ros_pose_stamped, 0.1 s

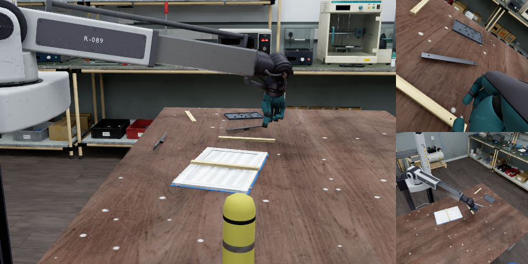R 680 436 804, -11 -14 -98, 10 98 -15, 10, tips 18 27 104, 17 68 105, 6 36 87, -8 31 78, -18 32 70. Base. Camera 589 -967 1165, -9 96 -26, 100 9 0
pose: {position: {x: 0.6804, y: 0.4361, z: 0.8037}, orientation: {x: -0.053, y: -0.995, z: 0.072, w: 0.053}}
gripper: {position: 0.0098}
thumb: {thumb_x: 0.0176, thumb_y: 0.0274, thumb_z: 0.1041}
index: {index_x: 0.0174, index_y: 0.0684, index_z: 0.1051}
middle: {middle_x: 0.0063, middle_y: 0.0360, middle_z: 0.0865}
ring: {ring_x: -0.0085, ring_y: 0.0315, ring_z: 0.0784}
little: {little_x: -0.0180, little_y: 0.0320, little_z: 0.0704}
base: {forward: 0.0000, left: 0.0000, turn_left: 0.000}

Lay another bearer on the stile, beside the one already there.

pose: {position: {x: 0.6490, y: 0.4387, z: 0.7875}, orientation: {x: -0.058, y: -0.998, z: 0.032, w: 0.023}}
index: {index_x: 0.0179, index_y: 0.0685, index_z: 0.1046}
middle: {middle_x: 0.0063, middle_y: 0.0361, middle_z: 0.0866}
ring: {ring_x: -0.0085, ring_y: 0.0318, ring_z: 0.0779}
little: {little_x: -0.0177, little_y: 0.0321, little_z: 0.0711}
base: {forward: 0.0002, left: 0.0000, turn_left: 0.000}
